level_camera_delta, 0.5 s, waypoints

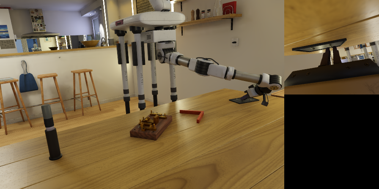R 601 372 1220, -32 56 76, -92 0 -39, 10. Base. Camera 399, -2 24 97, 100 7 0

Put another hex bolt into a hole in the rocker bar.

R500508500500499500497 B500500500
